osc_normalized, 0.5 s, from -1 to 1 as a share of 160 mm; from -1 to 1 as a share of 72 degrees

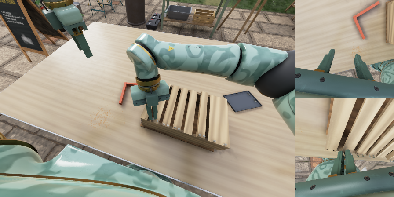R 353 54 103, -32 -23 -92, 49 -87 4, 6. L 451 331 245, -1 0 -100, -50 -86 1, 49. Base. Head 18 57. Camera 196 22 460, 52 17 -84, 31 -95 0

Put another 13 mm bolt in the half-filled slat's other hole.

[-0.008, -0.007, -0.020, 0.000, 0.000, 0.000, 0.94, 0.000, 0.000, 0.000, 0.000, 0.000, 0.000, 0.11, 0.000, 0.000, 0.000, 0.000, 0.000]
